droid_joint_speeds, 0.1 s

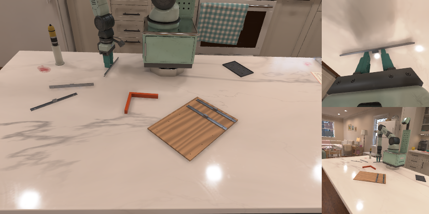R joints 98 54 9 139 32 -15 -19, 4 -312 21, 0 0 -100, 97 -25 0, 34. Camera 1155 -93 649, -78 5 -62, 3 100 4

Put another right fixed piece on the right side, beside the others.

[0.03, 0.03, 0.08, 0.11, -0.03, -0.14, 0.06, 0.64]
